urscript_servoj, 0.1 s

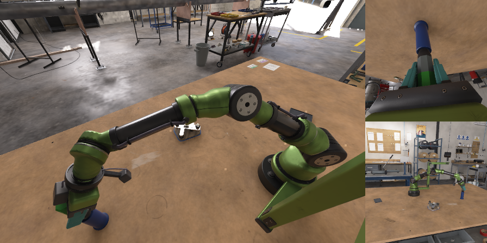R joints -47 57 32 53 -29 52 -34, 278 622 141, 2 56 -83, -100 4 1, 38. Camera 46 452 550, 57 -42 -70, -59 -80 0
servoj([-0.8268, 0.9864, 0.5623, 0.9171, -0.5083, 0.9073, -0.5949])
rq_move(153)

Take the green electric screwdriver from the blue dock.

servoj([-0.8345, 0.9629, 0.5605, 0.8824, -0.5140, 0.9696, -0.6139])
rq_move(169)
